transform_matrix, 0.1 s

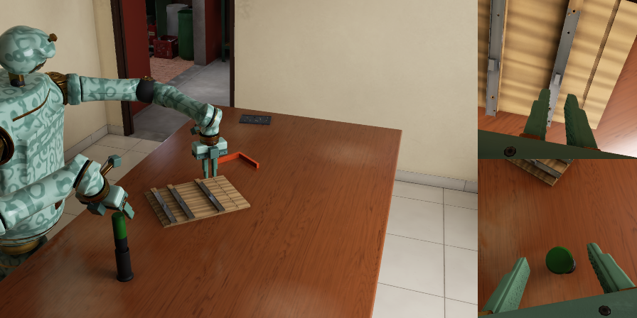R 417 -235 219, 14 55 -82, 97 -25 0, 70. L 613 196 106, 0 0 -100, 88 48 0, 19. Base. Camera 792 -1332 937, -5 89 -45, 100 6 1
right matrix: 0.201 0.970 0.140 0.417 0.797 -0.245 0.551 -0.235 0.569 0.001 -0.822 0.219; gripper: 0.070
left matrix: -0.476 0.879 -0.002 0.613 0.879 0.476 -0.003 0.196 -0.002 -0.003 -1.000 0.106; gripper: 0.019
base: 0.000 0.000 0.000

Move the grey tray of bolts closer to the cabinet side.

right matrix: 0.230 0.969 0.086 0.416 0.899 -0.245 0.362 -0.236 0.372 -0.006 -0.928 0.233
